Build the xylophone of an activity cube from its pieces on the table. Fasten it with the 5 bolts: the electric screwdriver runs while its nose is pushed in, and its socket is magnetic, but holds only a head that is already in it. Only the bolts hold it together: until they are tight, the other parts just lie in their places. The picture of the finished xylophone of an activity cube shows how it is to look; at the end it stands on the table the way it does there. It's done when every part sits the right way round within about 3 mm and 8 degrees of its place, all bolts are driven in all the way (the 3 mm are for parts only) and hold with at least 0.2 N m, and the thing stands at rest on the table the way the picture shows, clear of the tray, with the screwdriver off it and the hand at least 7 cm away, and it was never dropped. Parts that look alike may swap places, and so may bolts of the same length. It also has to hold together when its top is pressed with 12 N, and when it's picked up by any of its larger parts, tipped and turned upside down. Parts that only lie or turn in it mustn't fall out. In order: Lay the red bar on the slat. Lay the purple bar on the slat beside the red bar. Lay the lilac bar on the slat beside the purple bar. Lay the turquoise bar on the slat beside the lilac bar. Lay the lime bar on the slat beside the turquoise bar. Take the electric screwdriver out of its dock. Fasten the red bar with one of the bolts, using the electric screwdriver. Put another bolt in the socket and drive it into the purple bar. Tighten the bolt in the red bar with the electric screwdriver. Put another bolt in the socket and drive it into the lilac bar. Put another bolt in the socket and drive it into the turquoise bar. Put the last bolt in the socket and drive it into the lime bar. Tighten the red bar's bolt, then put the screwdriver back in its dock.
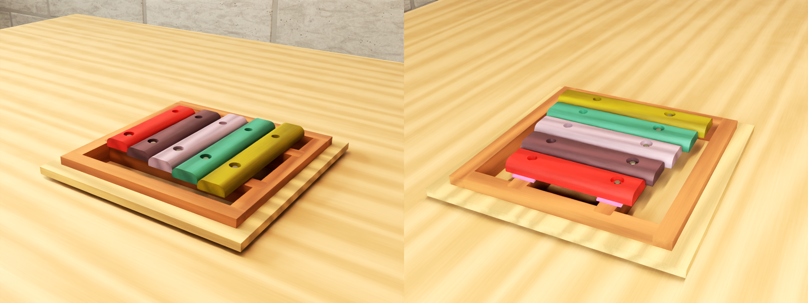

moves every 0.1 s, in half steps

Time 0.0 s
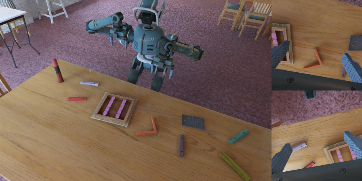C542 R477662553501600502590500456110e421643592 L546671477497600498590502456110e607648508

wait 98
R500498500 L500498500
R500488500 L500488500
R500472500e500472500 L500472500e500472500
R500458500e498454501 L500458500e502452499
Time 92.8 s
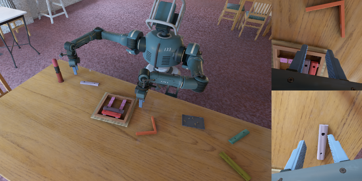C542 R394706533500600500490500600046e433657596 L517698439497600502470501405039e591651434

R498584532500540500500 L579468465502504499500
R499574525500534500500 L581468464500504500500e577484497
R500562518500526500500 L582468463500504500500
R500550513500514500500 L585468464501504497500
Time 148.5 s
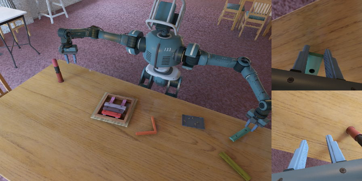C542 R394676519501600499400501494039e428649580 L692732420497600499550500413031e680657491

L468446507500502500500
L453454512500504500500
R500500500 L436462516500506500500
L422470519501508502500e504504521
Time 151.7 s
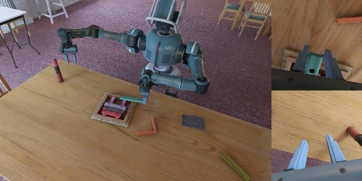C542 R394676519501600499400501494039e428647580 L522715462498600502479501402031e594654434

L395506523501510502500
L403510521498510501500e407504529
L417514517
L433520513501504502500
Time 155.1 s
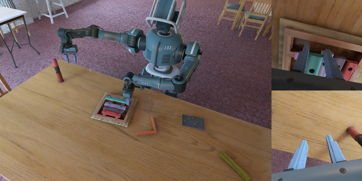C542 R394676519501600499400501494039e428647580 L497725468498600502473501404031e567660443

L501518502
L501526502
L499530503
L499526503
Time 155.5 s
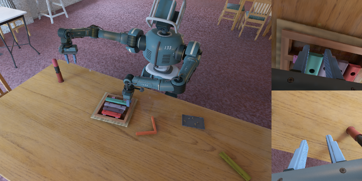C542 R394676519501600499400501494039e428647580 L498729468498600502473501404031e567663444

L498520501
L498512501
L498508501
L498506501
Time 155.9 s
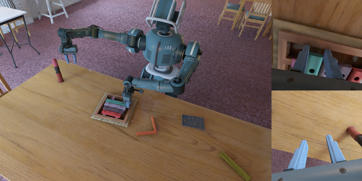C542 R394676519501600499400501494039e428647580 L497733468498600502473501404031e567665444

hold
hold
hold
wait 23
L499502498500498500515
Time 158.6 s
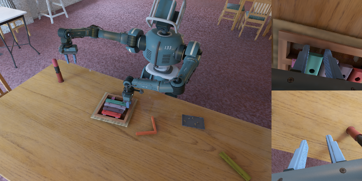C542 R394676519501600499400501494039e428647580 L497733468497600502473502404031e567665444

L499502498500498500508
hold
hold
L501498502
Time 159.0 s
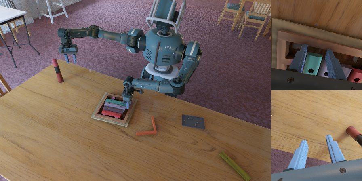C542 R394676519501600499400501494039e428647580 L497733468497600502474502403039e567665444

L501488502
L500476500
L502456499
L502440499
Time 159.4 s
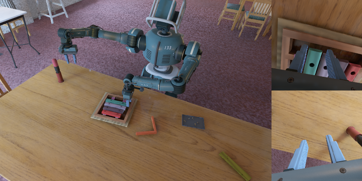C542 R394676519501600499400501494039e428647580 L497728468497600502474502404039e567663444

L500430500
L500428500e502456495
Re500500500 L502436499
L503448501e502472499
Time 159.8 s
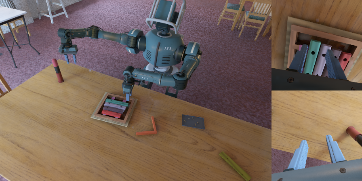C542 R393675519501600499400501493039e428648580 L497712468497600502474501404039e568654443

L501464502
L500482500
L497488499
L500496500
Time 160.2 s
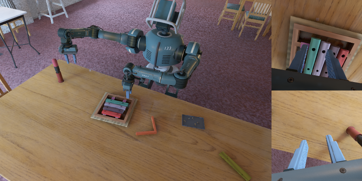C542 R394676519501600499400501494039e428648580 L497708468497600502474502404039e568652443

hold
hold
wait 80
B500502500
B500507500
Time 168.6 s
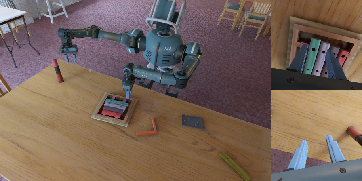C542 R394676519501600499400501494039e428648580 L498708468498600502474502404039e568652443

B499514500
B499521500
B499527500
B499531500
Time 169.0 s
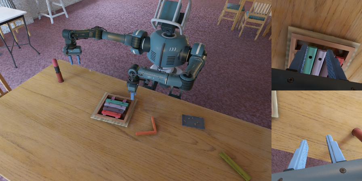C542 R403676515501600499400501494039e435648577 L507708464498600502474502404039e575652439

B499533500
B499533500
B499532500
B499529500
